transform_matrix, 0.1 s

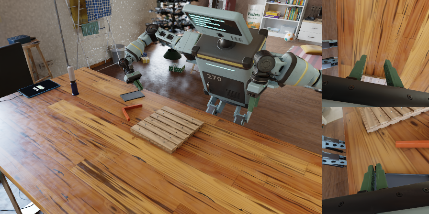R 308 -479 63, 13 81 -57, 98 -18 -3, 6. L 432 279 267, -1 0 -100, 100 -4 -1, 41. Base. Camera 1392 498 818, -68 -51 -53, -60 80 1
right matrix: 0.130 0.983 0.131 0.308 0.557 -0.182 0.810 -0.479 0.820 -0.033 -0.571 0.063; gripper: 0.006
left matrix: 0.039 0.999 -0.006 0.432 0.999 -0.039 -0.005 0.279 -0.005 -0.006 -1.000 0.267; gripper: 0.041
base: 0.000 0.000 0.000

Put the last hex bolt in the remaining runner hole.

right matrix: 0.237 0.969 0.068 0.316 0.521 -0.186 0.833 -0.453 0.820 -0.163 -0.548 0.075; gripper: 0.000
left matrix: 0.038 0.999 -0.005 0.432 0.999 -0.038 -0.004 0.279 -0.004 -0.005 -1.000 0.267
